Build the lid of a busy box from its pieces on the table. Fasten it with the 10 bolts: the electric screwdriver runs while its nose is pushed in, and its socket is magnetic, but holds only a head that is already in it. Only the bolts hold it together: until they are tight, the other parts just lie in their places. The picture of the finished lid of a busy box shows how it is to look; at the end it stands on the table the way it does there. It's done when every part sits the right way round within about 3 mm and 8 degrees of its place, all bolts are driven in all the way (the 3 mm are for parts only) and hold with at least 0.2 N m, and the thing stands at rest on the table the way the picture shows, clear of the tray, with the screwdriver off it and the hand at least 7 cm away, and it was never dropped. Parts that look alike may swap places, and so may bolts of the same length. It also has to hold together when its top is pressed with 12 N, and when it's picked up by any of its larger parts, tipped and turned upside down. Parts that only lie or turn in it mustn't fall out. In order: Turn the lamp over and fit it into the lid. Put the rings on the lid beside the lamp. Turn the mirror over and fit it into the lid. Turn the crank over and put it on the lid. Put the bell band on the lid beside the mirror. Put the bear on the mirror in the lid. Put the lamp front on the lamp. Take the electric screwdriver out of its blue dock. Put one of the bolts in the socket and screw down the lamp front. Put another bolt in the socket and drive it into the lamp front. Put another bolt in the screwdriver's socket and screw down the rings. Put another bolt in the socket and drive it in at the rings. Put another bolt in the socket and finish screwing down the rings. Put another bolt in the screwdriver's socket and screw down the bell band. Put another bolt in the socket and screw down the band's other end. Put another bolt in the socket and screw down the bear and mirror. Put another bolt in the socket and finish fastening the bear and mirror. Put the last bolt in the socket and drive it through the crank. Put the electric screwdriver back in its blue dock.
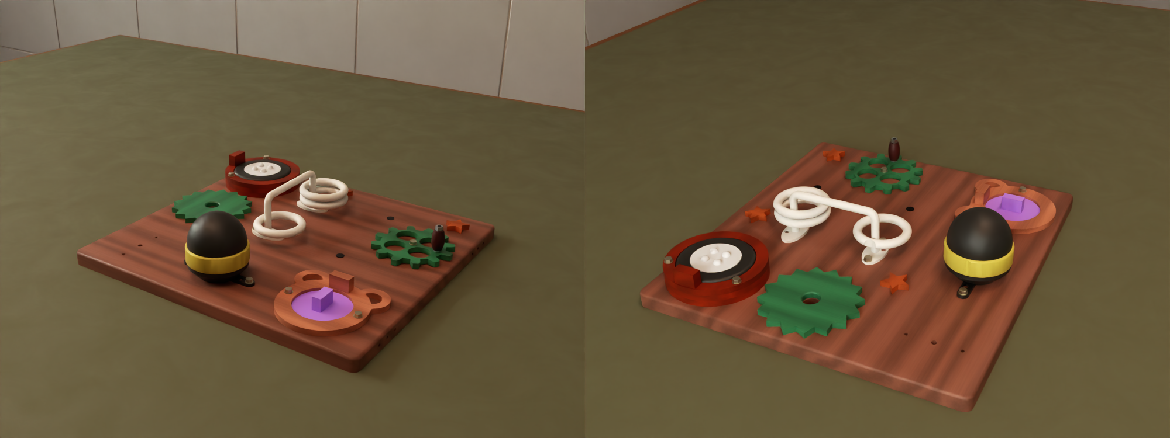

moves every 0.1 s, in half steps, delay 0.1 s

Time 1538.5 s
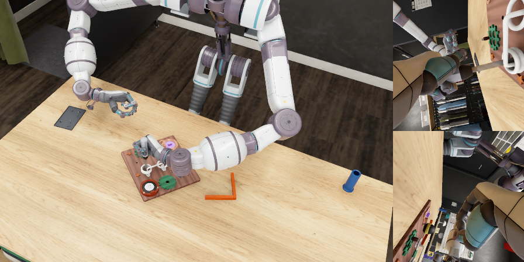C547 R443817571564522426577488563000t524548633i528565636m509554585e376746687 L448812510405532493512514402000t583382598i531459581m507455572e604778525

hold
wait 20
L500506500
L500500500
L498496504498500500500
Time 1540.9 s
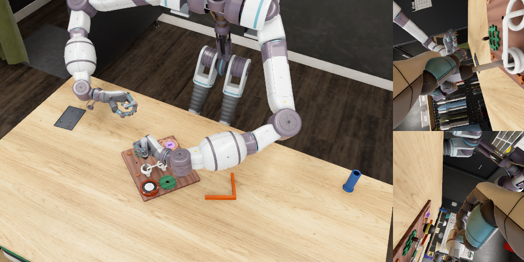C547 R443817571564522426577488563000t524548633i528565636m509554585e376746687 L448812510405532493512514402000t583382598i531459581m507455572e604778525

L493500518486500496500
L487504532476500489500
L483508537470500487500
L483512537469500485500
